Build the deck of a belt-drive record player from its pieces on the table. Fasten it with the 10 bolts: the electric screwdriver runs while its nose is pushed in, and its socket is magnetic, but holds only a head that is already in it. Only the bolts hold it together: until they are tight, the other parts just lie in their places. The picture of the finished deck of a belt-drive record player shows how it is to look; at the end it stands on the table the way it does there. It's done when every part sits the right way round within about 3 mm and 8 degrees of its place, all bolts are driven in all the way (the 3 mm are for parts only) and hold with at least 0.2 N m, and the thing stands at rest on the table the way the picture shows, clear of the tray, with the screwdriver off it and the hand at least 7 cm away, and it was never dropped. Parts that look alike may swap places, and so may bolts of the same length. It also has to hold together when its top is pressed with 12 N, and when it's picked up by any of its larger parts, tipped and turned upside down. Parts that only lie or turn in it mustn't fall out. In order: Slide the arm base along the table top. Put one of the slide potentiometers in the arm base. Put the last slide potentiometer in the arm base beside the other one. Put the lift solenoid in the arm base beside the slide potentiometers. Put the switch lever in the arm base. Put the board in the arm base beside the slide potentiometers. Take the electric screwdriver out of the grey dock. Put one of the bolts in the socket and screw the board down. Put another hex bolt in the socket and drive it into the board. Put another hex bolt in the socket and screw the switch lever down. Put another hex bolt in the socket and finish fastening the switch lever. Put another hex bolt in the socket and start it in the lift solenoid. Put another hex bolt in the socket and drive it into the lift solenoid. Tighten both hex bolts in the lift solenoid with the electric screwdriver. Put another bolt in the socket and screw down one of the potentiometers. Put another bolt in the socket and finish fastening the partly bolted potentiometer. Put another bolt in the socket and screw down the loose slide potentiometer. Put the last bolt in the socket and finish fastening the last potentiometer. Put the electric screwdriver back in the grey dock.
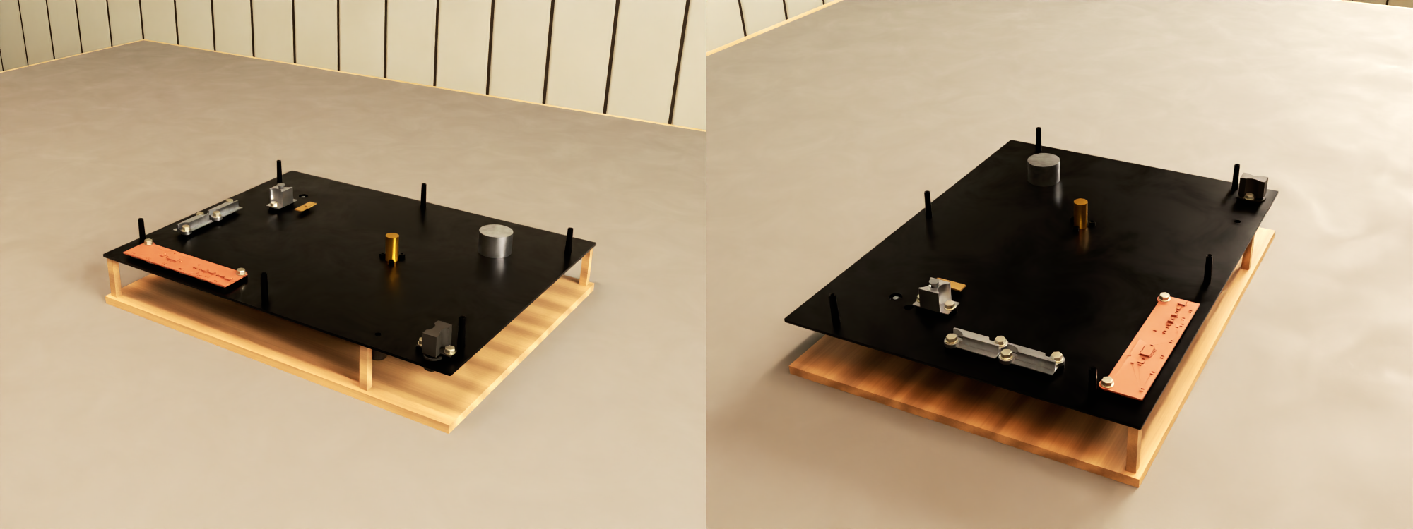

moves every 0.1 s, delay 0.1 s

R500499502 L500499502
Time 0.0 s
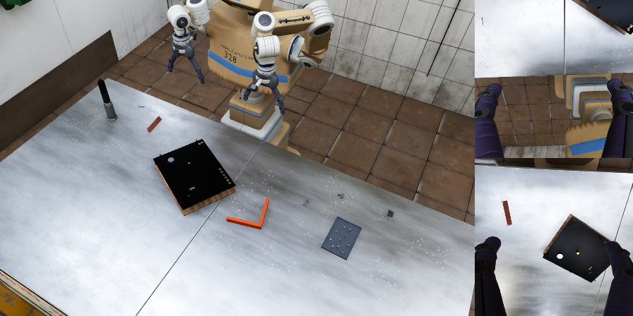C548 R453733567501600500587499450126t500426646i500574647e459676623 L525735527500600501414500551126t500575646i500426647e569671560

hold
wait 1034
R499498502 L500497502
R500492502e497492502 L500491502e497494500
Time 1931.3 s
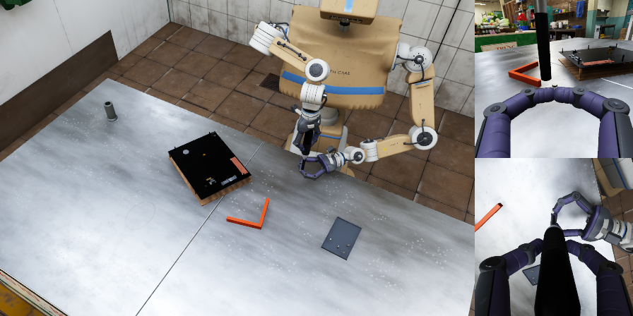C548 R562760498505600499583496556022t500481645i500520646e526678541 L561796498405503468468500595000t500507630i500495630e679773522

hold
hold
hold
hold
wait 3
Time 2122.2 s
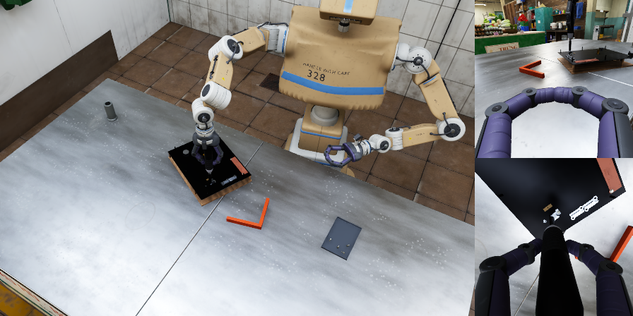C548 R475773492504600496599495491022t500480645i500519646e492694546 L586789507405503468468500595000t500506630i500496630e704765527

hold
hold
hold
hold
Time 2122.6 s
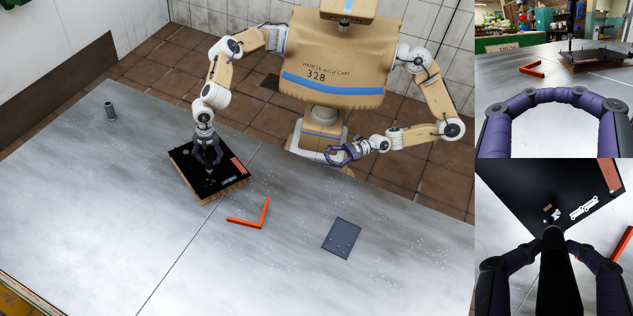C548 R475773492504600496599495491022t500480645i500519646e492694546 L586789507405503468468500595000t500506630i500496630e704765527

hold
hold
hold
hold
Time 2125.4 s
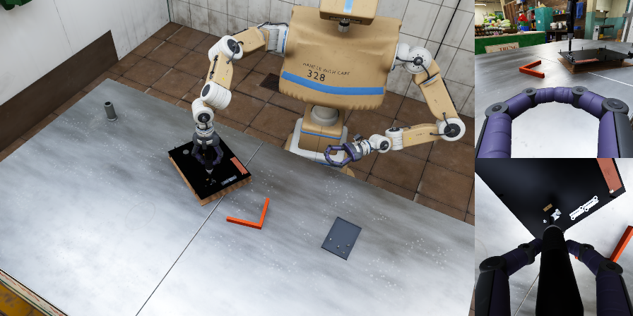C548 R476773492504600496599495491022t500480645i500519646e492694546 L586789507405503468468500595000t500506630i500496630e704765527

hold
hold
Rt500529486
hold
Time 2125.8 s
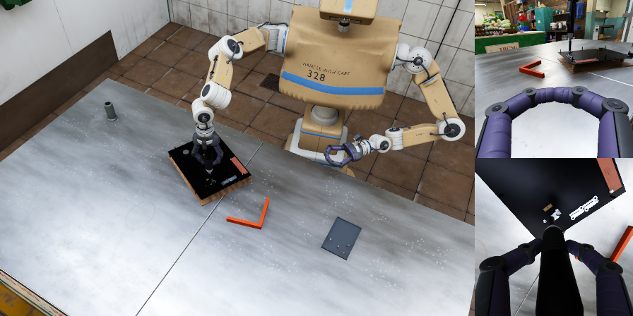C548 R476773492504600496599495491022t500480645i500519646e492694546 L586789507405503468468500595000t500506630i500496630e704765527

hold
hold
hold
R501499502
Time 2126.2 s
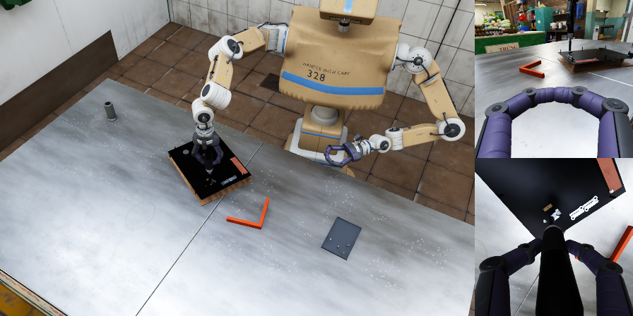C548 R475773492504600496599495491022t500480646i500519646e492694546 L586789507405503468468500595000t500506630i500496630e704765527

R501503502
R501507502
R501509502
R500509502
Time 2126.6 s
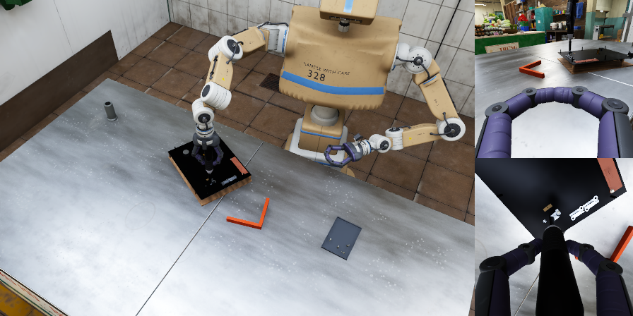C548 R476774492504600495599496490022t500481645i500519646e492695546 L587789507405503468468500595000t500506630i500496630e704765527

R500509502
R500510502t500529485
R500510502
R500510502
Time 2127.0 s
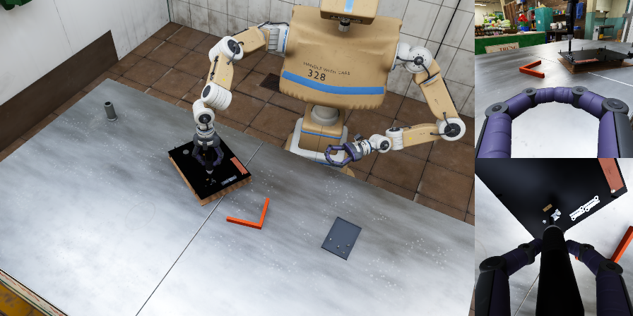C548 R476774492504600495599496490022t500481645i500519646e492695545 L587789507405503468468500595000t500506630i500496630e704765527

hold
hold
R500510502
hold
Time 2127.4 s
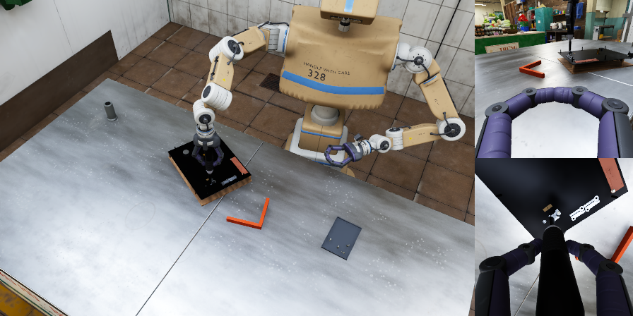C548 R476775492503600495599496490022t500481645i500519646e492695545 L587789507405503468468500595000t500506630i500496630e704765527

hold
hold
R500510502
hold
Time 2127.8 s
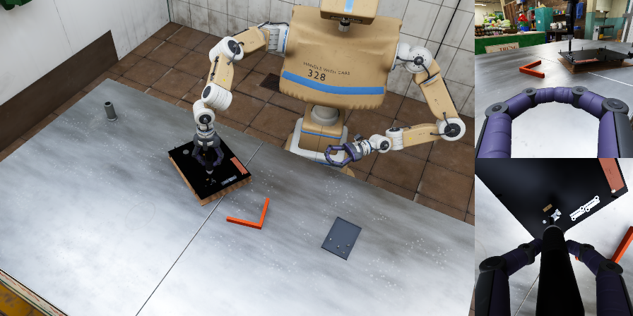C548 R476775492503600495599496490022t500481645i500519646e492696545 L587789507405503468468500595000t500506630i500496630e704765527

hold
hold
R500510503
hold
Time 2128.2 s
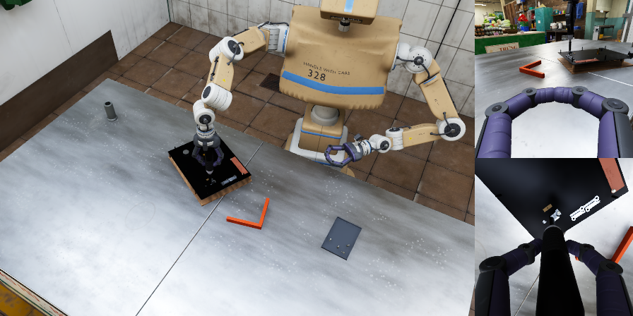C548 R476775492503600495599496490022t500481645i500519646e492696545 L587789507405503468468500595000t500506630i500496630e704765527

hold
R499510502
hold
hold
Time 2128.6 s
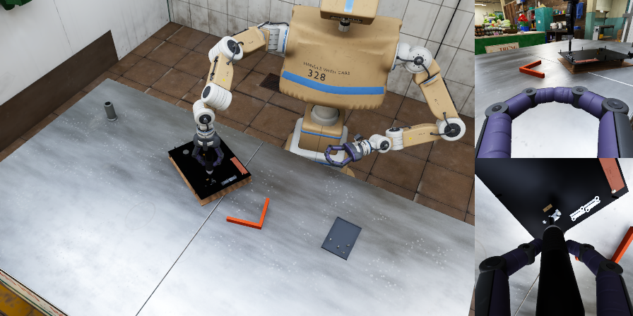C548 R476775492504600495599496490022t500481645i500519646e492696545 L587789507405503468468500595000t500506630i500496630e704765527

hold
hold
R500511502
hold
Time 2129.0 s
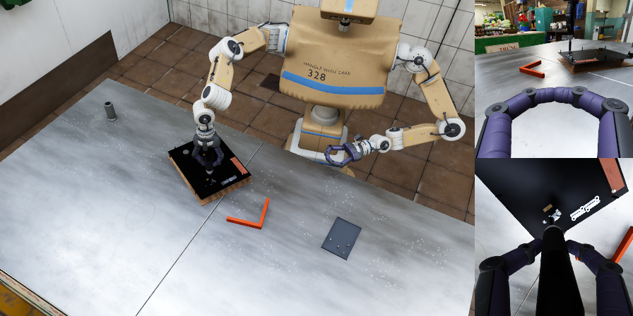C548 R476775492504600495599496490022t500481645i500519646e492696545 L587789507405503468468500595000t500506630i500496630e704765527

R500510502
hold
hold
hold
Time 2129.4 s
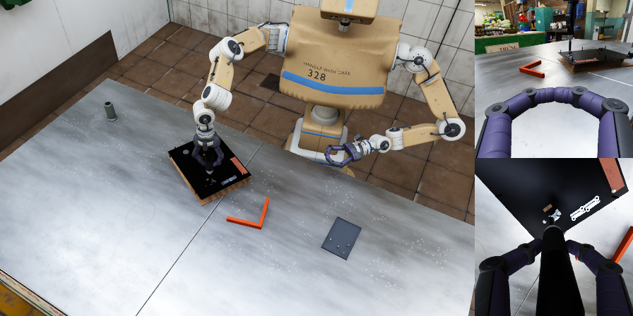C548 R476775492503600495599496490022t500481645i500519646e492696545 L587789507405503468468500595000t500506630i500496630e704765527

hold
hold
Re502523492
hold
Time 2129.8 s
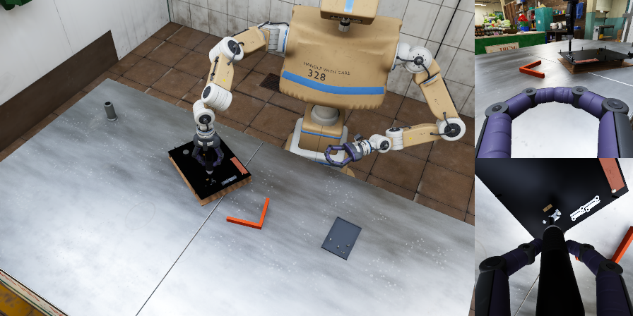C548 R476775492503600495599496490022t500481645i500519646e492698544 L587789507405503468468500595000t500506630i500496630e704766527

hold
hold
hold
hold
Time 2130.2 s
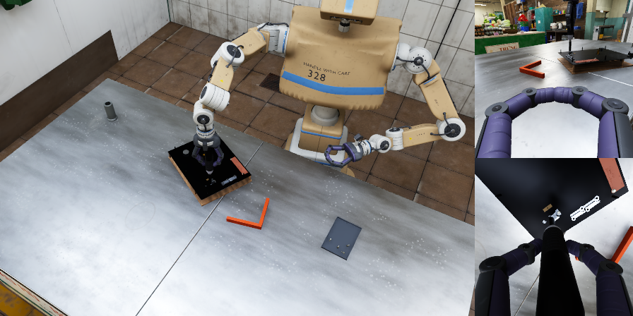C548 R476775492503600495599496490022t500481645i500519646e493700543 L587789507405503468468500595000t500506630i500496630e704766527

hold
hold
hold
hold
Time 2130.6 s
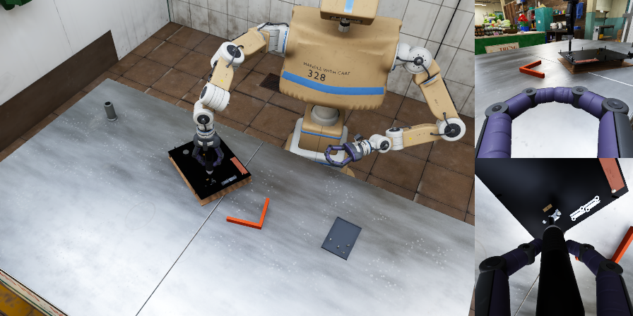C548 R476775492503600495599496490022t500481645i500519646e493700543 L587789507405503468468500595000t500506630i500496630e704766527

hold
hold
hold
hold
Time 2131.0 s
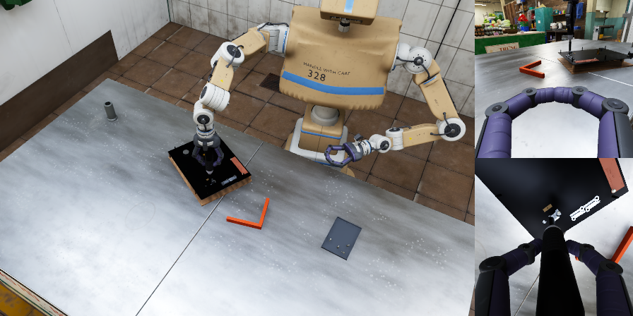C548 R476775492503600495599496490022t500481645i500519646e493700543 L587789507405503468468500595000t500506630i500496630e704766527

hold
hold
R500504502
R501497503e500496501
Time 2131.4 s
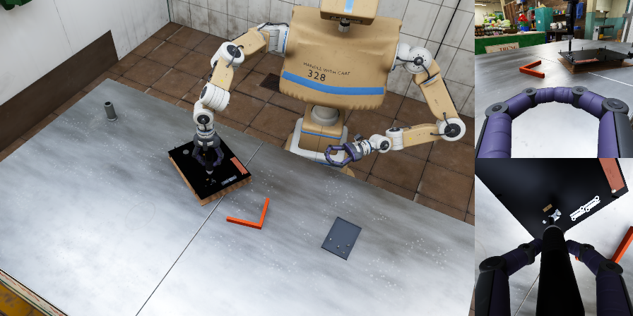C548 R476775492504600495599496490022t500481645i500519646e493700543 L587789507405503468468500595000t500506630i500496630e704766527

R501496503501500499500
R501497503502500498500e513501492
R497499503501500496500
R493499504499500493500
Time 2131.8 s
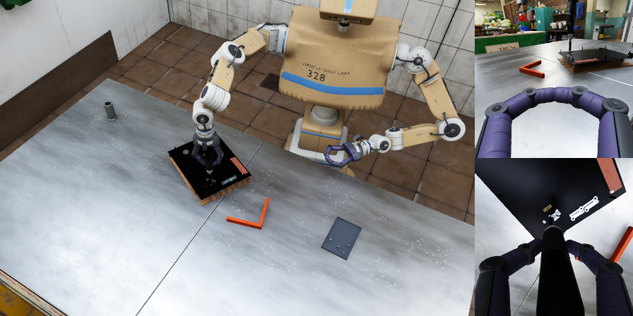C548 R476774492505600497599495491022t500481645i500519646e496699542 L586789507405503468468500595000t500506630i500496630e704765527

R494497505499500494500e497502501
R498495504
R503492504500500501500
R506491503501500503500e503492500
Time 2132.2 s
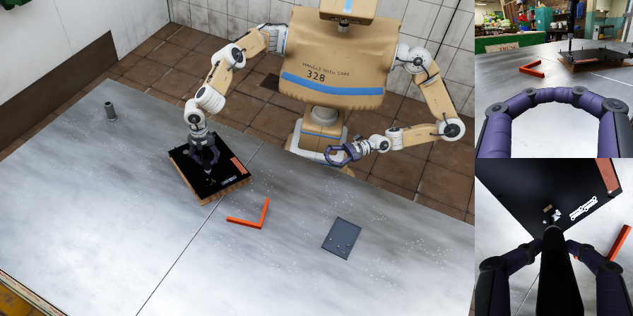C548 R473773492511599496599488491022t500481645i500520646e494698543 L586789507405503468468500595000t500506630i500496630e704766527

R507493503502500505500
R507495502502500505500
R506496502
hold
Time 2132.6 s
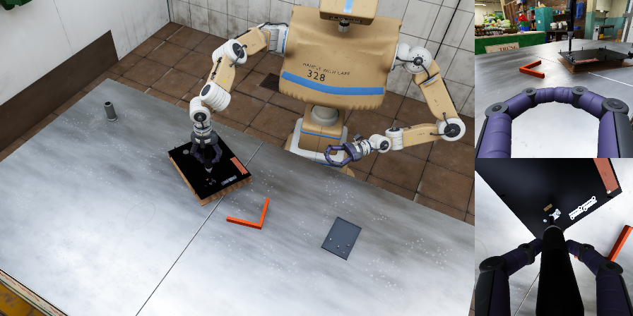C548 R475771492505600497599495491022t500481645i500520646e496695543 L586789507405503468468500595000t500506630i500496630e704765527

hold
hold
hold
hold
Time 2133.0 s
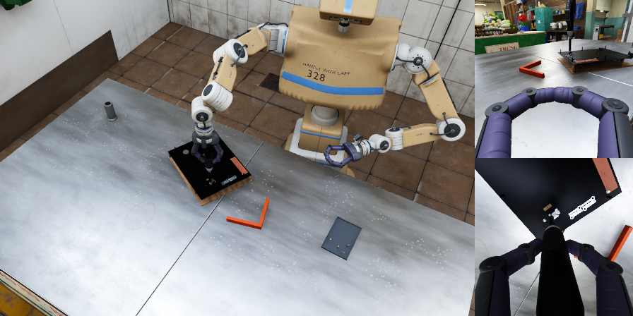C548 R476771491505600498599495491022t500481645i500520646e496695543 L586789507405503468468500595000t500506630i500496630e704765527

hold
hold
hold
hold
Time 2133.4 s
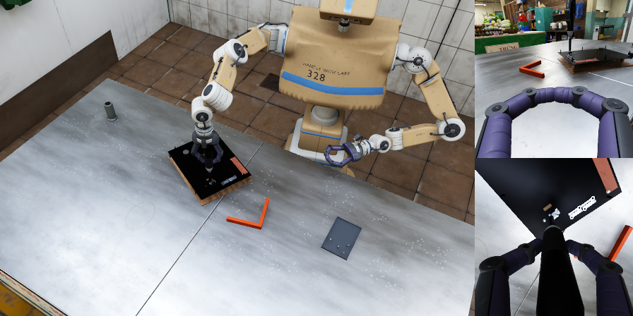C548 R476771491505600498599495491022t500481645i500519646e496695543 L586789507405503468468500595000t500506630i500496630e704765527

hold
hold
hold
hold
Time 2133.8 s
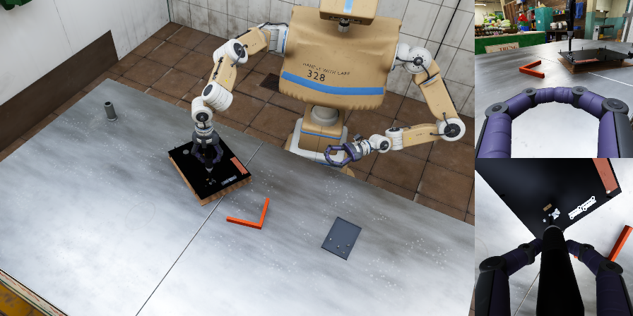C548 R476771491505600498599495491022t500481645i500519646e496695543 L586789507405503468468500595000t500506630i500496630e704765527

hold
hold
hold
hold
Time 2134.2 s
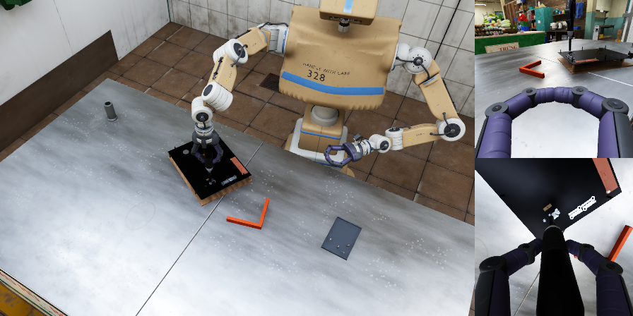C548 R476771491505600498599495491022t500481645i500519646e496695543 L586789507405503468468500595000t500506630i500496630e704765527

hold
hold
hold
hold
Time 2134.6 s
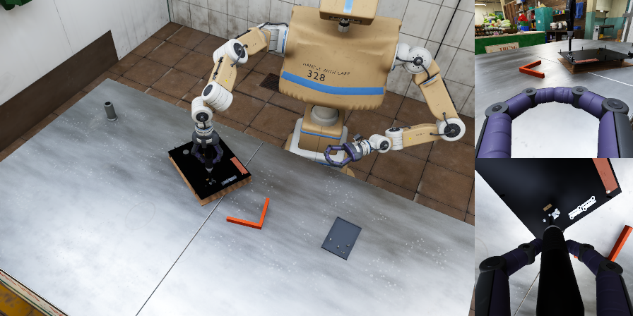C548 R476771491505600498599495491022t500481645i500520646e496695543 L586789507405503468468500595000t500506630i500496630e704765527

hold
hold
hold
hold
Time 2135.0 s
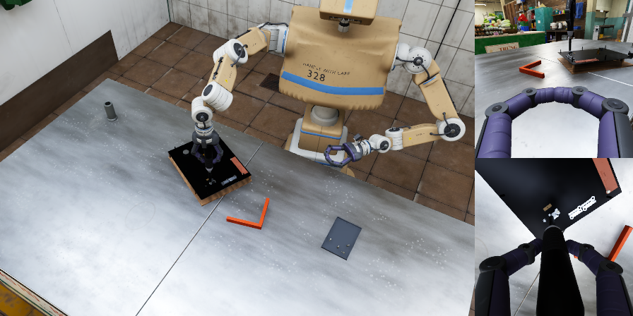C548 R476771491505600498599495491022t500481645i500519646e496695543 L586789507405503468468500595000t500506630i500496630e704765527

hold
hold
hold
hold
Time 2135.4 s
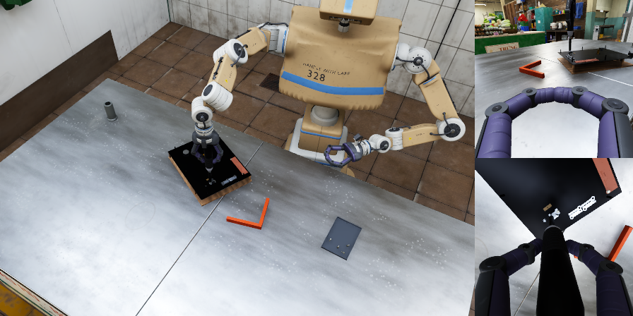C548 R476771491505600498599495491022t500481645i500519646e496695543 L586789507405503468468500595000t500506630i500496630e704765527

Rt500529486
hold
hold
hold
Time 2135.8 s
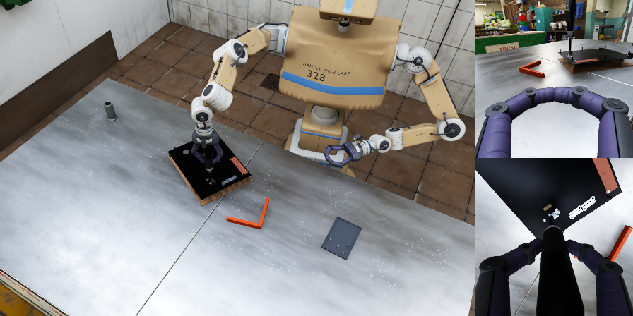C548 R476771491505600498599495491022t500481645i500519646e496695543 L586789507405503468468500595000t500506630i500496630e704765527

hold
hold
hold
hold
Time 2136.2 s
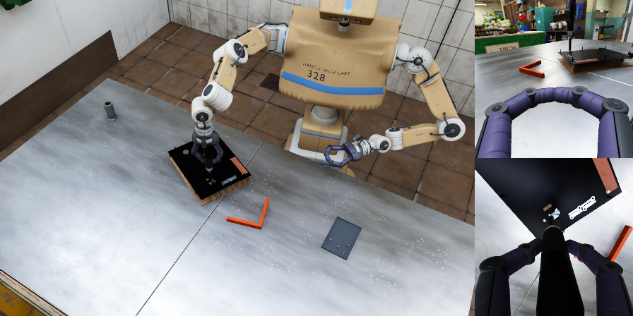C548 R476771491505600498599495491022t500481645i500519646e496695543 L586789507405503468468500595000t500506630i500496630e704765527

hold
hold
hold
hold
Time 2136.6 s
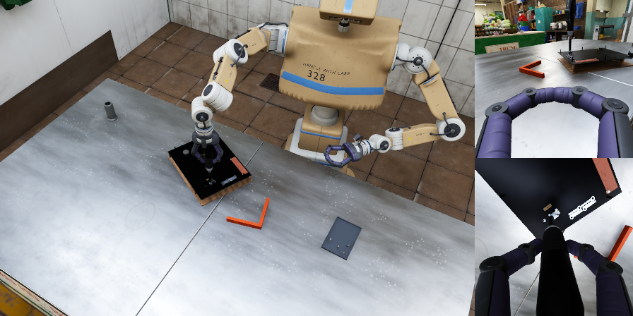C548 R476771491505600498599495491022t500481645i500519646e496695543 L586789507405503468468500595000t500506630i500496630e704765527

hold
hold
hold
hold
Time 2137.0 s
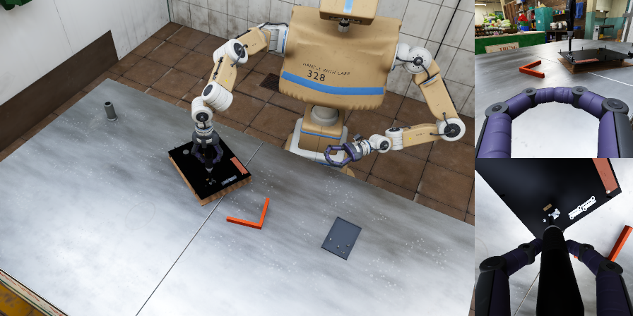C548 R476771491505600498599495491022t500481645i500519646e496695543 L586789507405503468468500595000t500506630i500496630e704765527

hold
hold
hold
hold
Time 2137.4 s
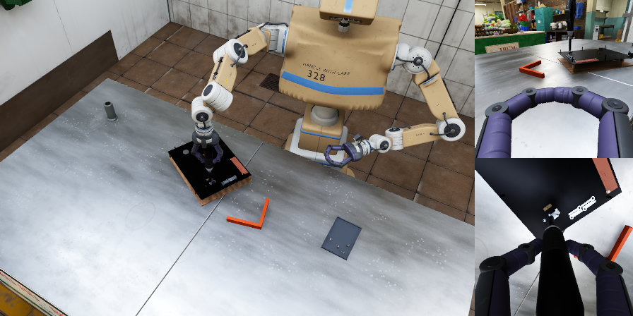C548 R476771491505600498599495491022t500481645i500519646e496695543 L586789507405503468468500595000t500506630i500496630e704765527

hold
hold
hold
hold
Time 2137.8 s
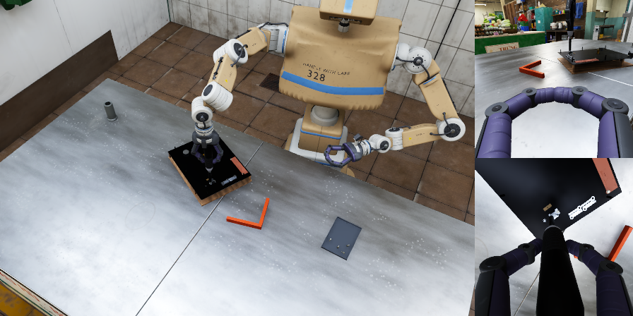C548 R476771491505600498599495491022t500481645i500519646e496695543 L586789507405503468468500595000t500506630i500496630e704765527

hold
R502496504
R504491506e497492504
R507489509
